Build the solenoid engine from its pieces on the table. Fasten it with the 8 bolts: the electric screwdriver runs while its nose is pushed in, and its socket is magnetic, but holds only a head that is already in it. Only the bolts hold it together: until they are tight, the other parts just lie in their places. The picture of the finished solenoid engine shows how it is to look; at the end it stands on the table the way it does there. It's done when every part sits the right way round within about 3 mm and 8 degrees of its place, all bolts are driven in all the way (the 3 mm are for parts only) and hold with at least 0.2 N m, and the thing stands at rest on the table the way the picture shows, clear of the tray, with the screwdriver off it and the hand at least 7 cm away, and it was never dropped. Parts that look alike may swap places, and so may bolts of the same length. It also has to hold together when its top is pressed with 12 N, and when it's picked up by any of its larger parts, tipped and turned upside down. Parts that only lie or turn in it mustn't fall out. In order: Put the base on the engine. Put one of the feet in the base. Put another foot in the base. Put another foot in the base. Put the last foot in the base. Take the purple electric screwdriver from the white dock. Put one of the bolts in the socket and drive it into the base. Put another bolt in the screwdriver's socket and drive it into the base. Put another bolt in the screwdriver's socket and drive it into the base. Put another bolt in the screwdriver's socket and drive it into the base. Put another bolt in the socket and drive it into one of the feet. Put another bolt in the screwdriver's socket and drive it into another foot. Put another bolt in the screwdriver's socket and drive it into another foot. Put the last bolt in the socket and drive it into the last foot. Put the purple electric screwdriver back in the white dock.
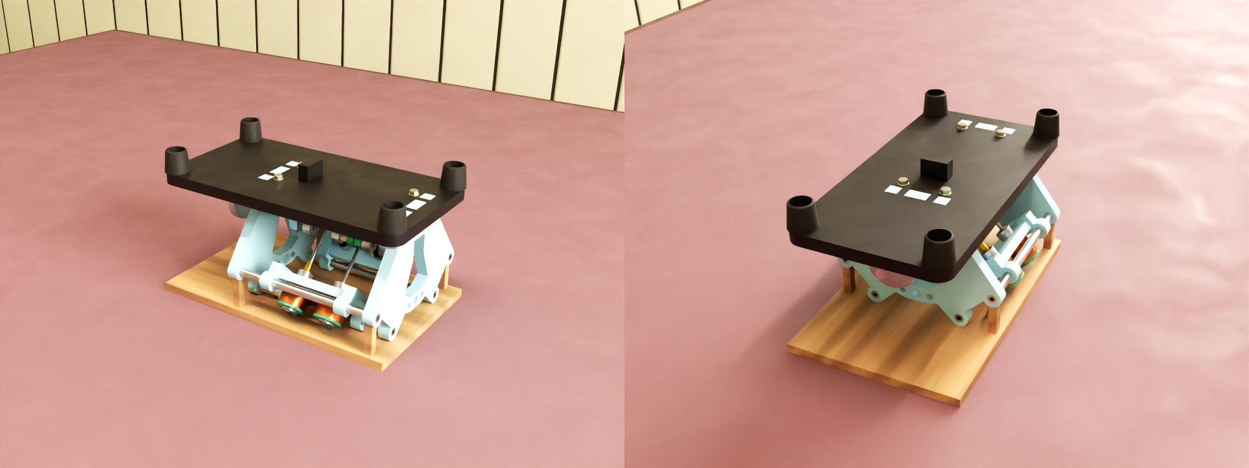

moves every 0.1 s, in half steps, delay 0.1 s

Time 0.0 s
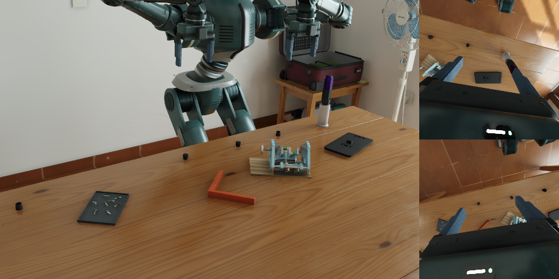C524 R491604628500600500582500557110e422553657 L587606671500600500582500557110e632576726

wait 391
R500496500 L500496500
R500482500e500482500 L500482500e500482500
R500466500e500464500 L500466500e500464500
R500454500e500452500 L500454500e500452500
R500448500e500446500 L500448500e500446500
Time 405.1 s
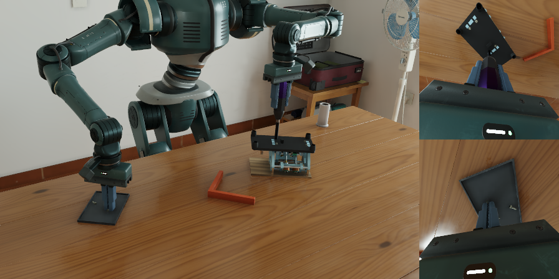C524 R441672512500600501402500520002e397590566 L557623585500600500418500443032e602570646

hold
hold
hold
hold
hold
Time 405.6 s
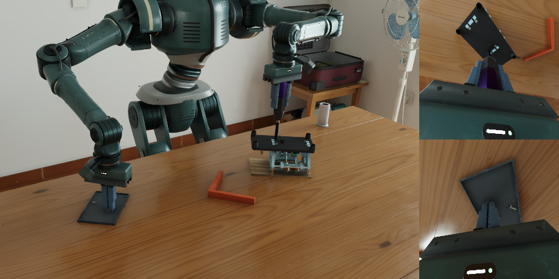C524 R441672512500600501402500520002e397590566 L557623585500600500418500443032e602570646

L500510500
hold
L500512500
hold
hold
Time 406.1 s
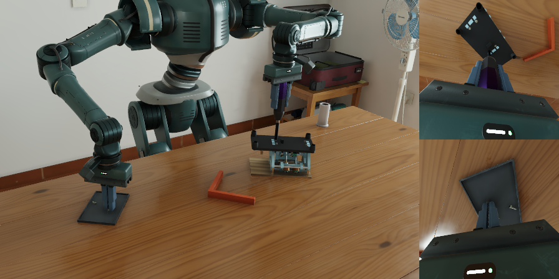C524 R441672512500600501402500520002e397590566 L557623585500600500418500443032e602570646

hold
hold
hold
hold
hold
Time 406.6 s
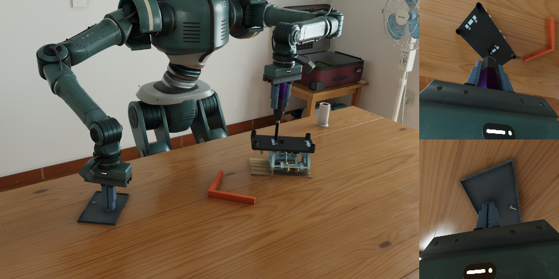C524 R441672512500600501402500520002e397590566 L557623585500600500418500443032e602570646

hold
L500512500
hold
L500510500
hold
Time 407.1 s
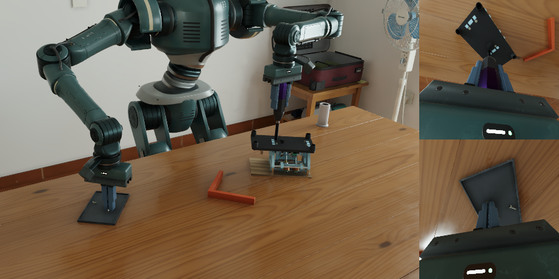C524 R441672512500600501402500520002e397590566 L557623585500600500418500443032e602570646

hold
L500510500
hold
L500512500
hold
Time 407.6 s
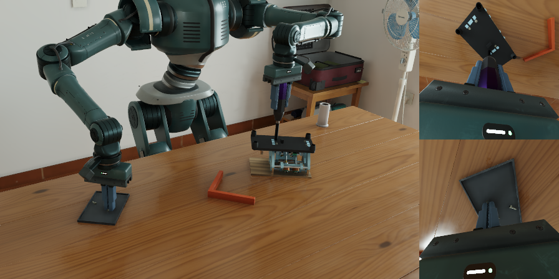C524 R441672512500600501402500520002e397590566 L557623585500600500418500443032e602570646

hold
hold
hold
hold
hold
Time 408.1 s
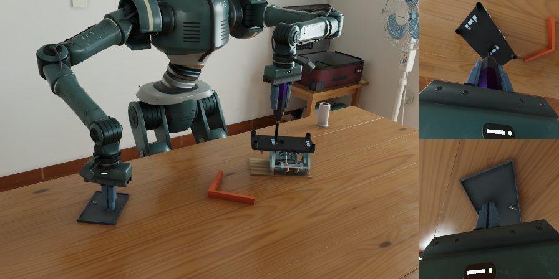C524 R441672512500600501402500520002e397590566 L557624585500600500418500443032e602570646

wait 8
R500500500
R500494500 L500506500
R498488499 L500500500
R498486499 L502496501
R500486500 L502494501
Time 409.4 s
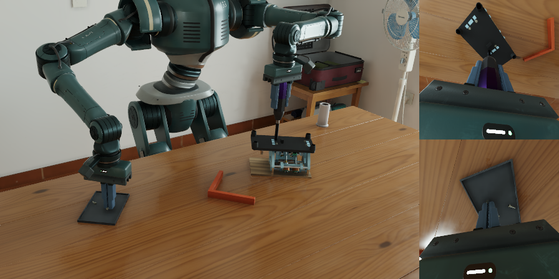C524 R441670512500600501402499520002e396590566 L557623585500600500418500443032e602570646

L502492501
L501488503
L499488502
hold
hold
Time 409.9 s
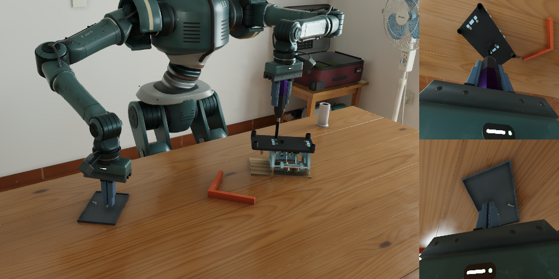C524 R441669512500600501402500520002e396589566 L558621586500600500418500443032e602569646

hold
L500498500
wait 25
R502494501 L500494500
R503486504501496498500 L501490498
R510478510503488495500 L498478499
R522472522507478488500 L493464501500504500500
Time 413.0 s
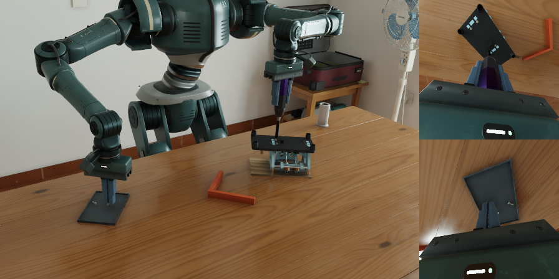C524 R442666513501600502401501516002e395588567 L558619585500600500418500443032e602568646

R536472534511464481500 L484460500500508500500
R550474546515450474500 L474464497500512500500
R558478553515442469500 L464470494500516500500
R559478554512440463500 L461474492500520500500
R561478555509440459500 L456478489500524500500
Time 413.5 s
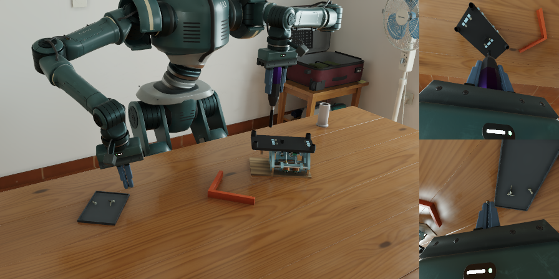C524 R454660524520597517406523476002e394587567 L551611584500600500412500453032e599564643

R558478556506442457500 L449480490500526500500
R560478556503442454500 L442482488500528500500
R559478558500444452500 L442482488499528502500
R559478558496446450500 L443482491499530502500
R559478558495450447500 L444482494500530500500
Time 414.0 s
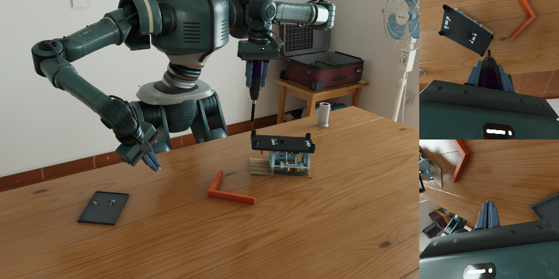C524 R471654540544581537450557435002e393588568 L536606581499600500403499478032e591562634

R562476557492454445500 L442484493500530500500
R562474562489456441500 L441486490500530500500
R560474561486458439500 L445488492500528500500
R559476558484462438500 L450492495500524500500
R558478556482466437500 L459496495497520501500
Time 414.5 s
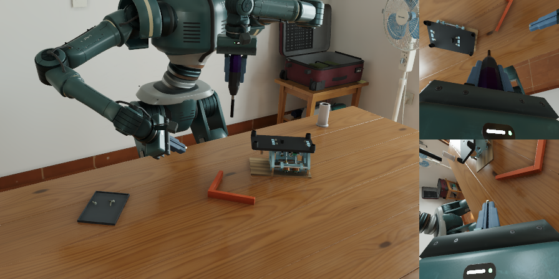C524 R488647557563556554516558420002e395594569 L520602579500600501400500506032e580559626

R560478556482470435500 L465498497499518502500
R560478556480476434500 L471502498500516500500
R557480555479480435500e521548512 L480506498500510500500
R551484549481484444500 L487508499500506500500
R546486541484490455500 L494510499500504500500
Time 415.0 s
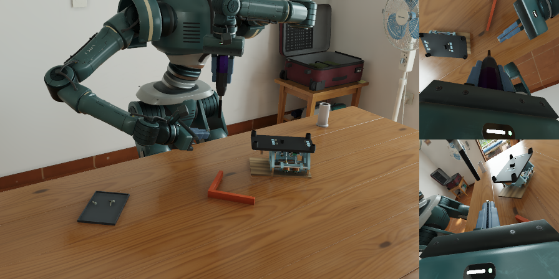C524 R506641573574522564562514423002e401610572 L512604579500600501402499520032e573560621

R533490532489494471500 L496510500
R521494521494498485500 L496506503
R510498510 L499502502
hold
R500500500500498500500
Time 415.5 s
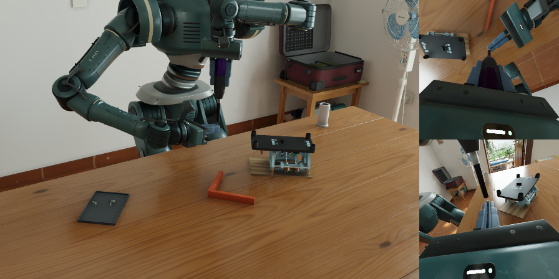C524 R511639578575514565565500424002e404615574 L512606579500600500402500521032e573561621

hold
R500500500500500500500
L499498502
hold
hold
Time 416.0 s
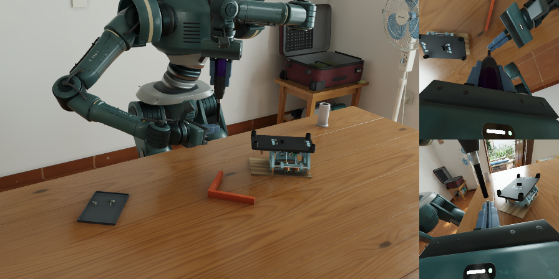C524 R511639578575514565566500425002e404615574 L512606579500600500402500521032e573561621

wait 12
L498502499
L497506496
L499508497
L501506498
L501502498500488500500
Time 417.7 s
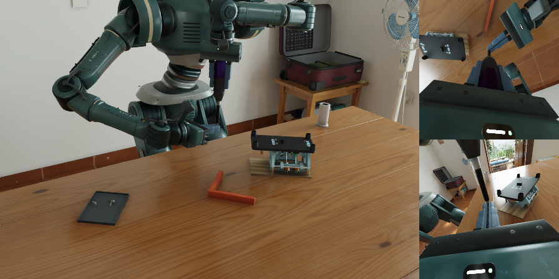C524 R511639578575514565566500425002e404615574 L511607578500600501402500521032e572561621

L499500497500472500500
L498500499500464500500
L499500502500462500500
L501500503498462499500
L500500500500462500500
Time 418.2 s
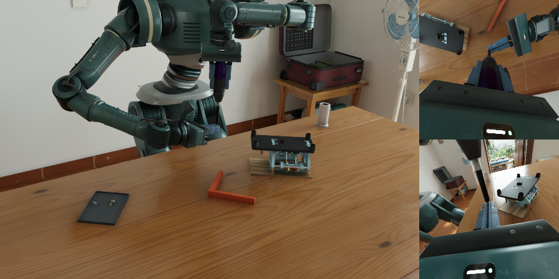C524 R511639578575514565566500425002e404615574 L511608578499600500400499492032e572561621

L498500499500462500500
L498500499500462500500
L500500500500462500500
L502500501500462500500
L500500500500462500500
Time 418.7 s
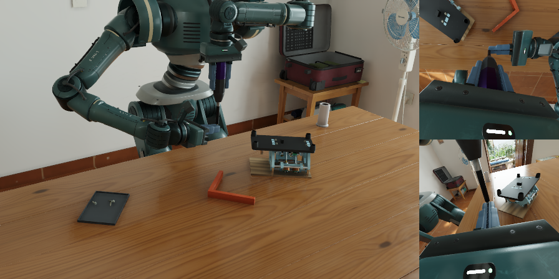C524 R511639578575514565566500425002e404615574 L511608578500600500410500457032e572560621

L500498500500462500500
L500498500500462500500
L500498500500462500500
L499498502500462500500
L499498502498462499500
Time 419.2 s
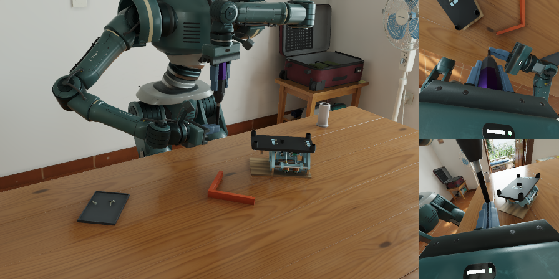C524 R511639578575514565566500425001e404615574 L511608578499600500435500424032e572559621

L500498500500462500500
L500498500500462500500
L500500500500462500500
L500500500500462500500
L500500500500462500500
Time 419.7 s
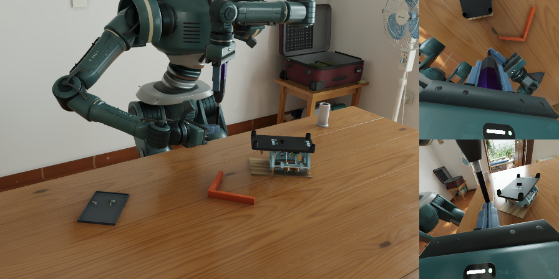C524 R511639578575514565566500425001e404615574 L511608578499600500463499407032e572558622

L499498502500462500500
L499498502500474500500
hold
hold
hold
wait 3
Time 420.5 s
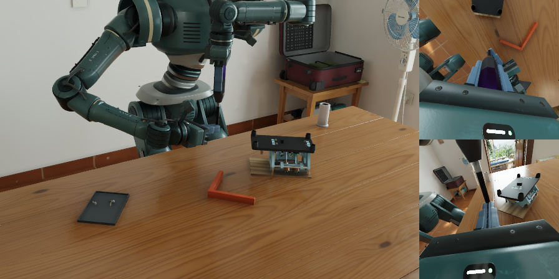C524 R511639578575514565566500425001e404615574 L511608578500600499485499401032e572557622

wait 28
R500500500500500500515
R500500500500500500508
hold
hold
hold
hold
hold
R498500499
R496498495
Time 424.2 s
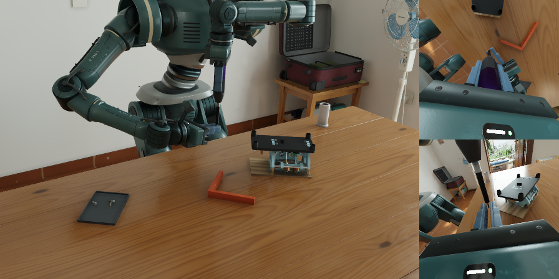C524 R511639578575514565566500425008e404615574 L511608578499600500485500401032e572557622

R486498488497500501500
R478502478492500502500 L503498499
R465506469484498505500 L513498498500502500500
R455510461476496507500 L527500497500508500500
R449516456469494510500 L549500495500516500500
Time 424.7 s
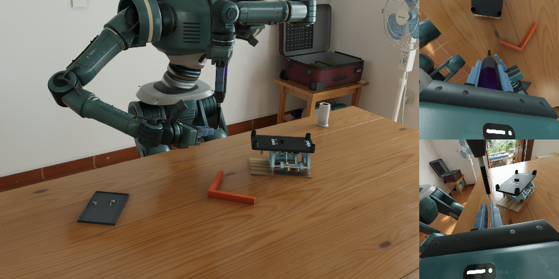C524 R505640572573522564567495426008e401611573 L513608578499600500484500401032e573557622

R446522449464492512500 L570500493500522500500
R444524448461492513500 L585502492500528500500
R444524448461490513500 L592504492501530498500
R446524449463488514500 L594502491501530498500
R445522451463488516500 L597502490500532500500
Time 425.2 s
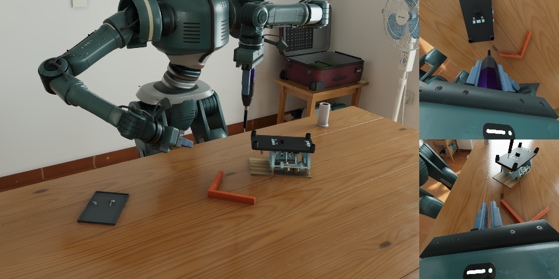C524 R488647557563554556575477438008e395600571 L537610575500600500457500410032e587560631

R444520453463486516500 L597502490500532500500
R442520452463484516500 L596500492500532500500
R444522448465484517500 L596500492500532500500
R444524448465484517500 L596500492498532499500
R444522448467482518500 L594500491498532499500
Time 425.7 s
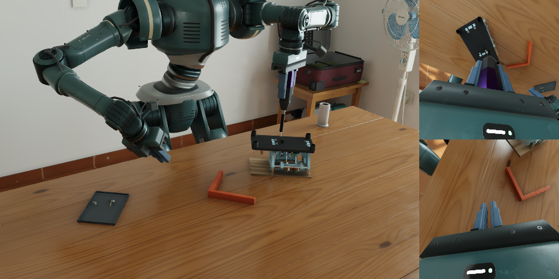C524 R472653543545580540587472459008e393594570 L564610573499600500432499427032e597563640

R441522449469482519500 L588502490500530500500
R443520450469480519500 L573506488500524500500
R443516450469480519500 L556508490501518498500
R440516451469480522500 L533506493499512497500
R440516451471478523500 L515506497498506499500
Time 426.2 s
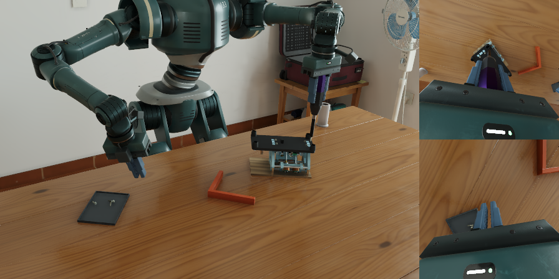C524 R458658530525594522596479481008e392591570 L582612570499600501419500442032e599564643

R443518450474478522500 L505502498
R443520450476480523500
R453520458480484519500
R467516468485488515500
R480514482490492510500 L500498500
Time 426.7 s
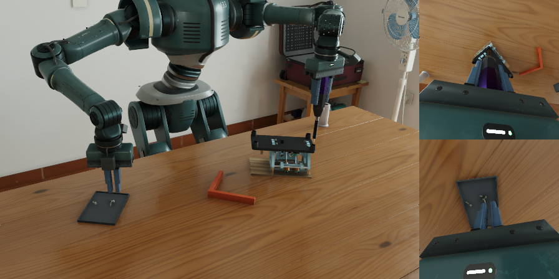C524 R443663517503600504600497502008e392590570 L583613570500600500418500443032e599565643

R492512493495496504500
hold
R498502499
hold
hold
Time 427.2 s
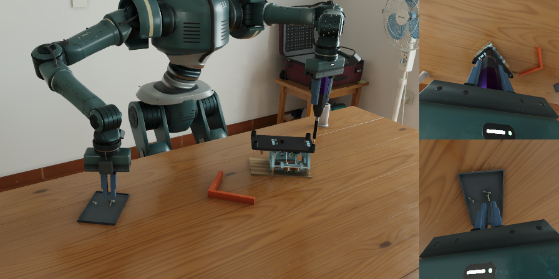C524 R441665516500600501600500505008e393591570 L583613570500600500418500443032e599565643

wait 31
L499500502
L500502504
L501504503
L502506501
L502508501
L502506501
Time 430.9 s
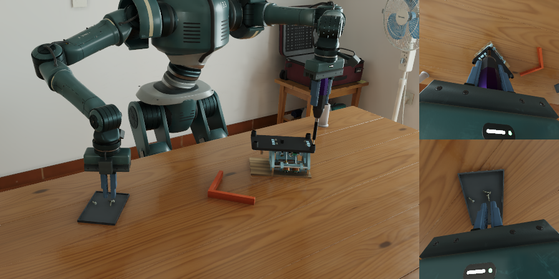C524 R441665516500600501600500505008e393591570 L583614570500600500418499443032e600565643

L500506500
L500506500
L500506500
L500506500
L499506502
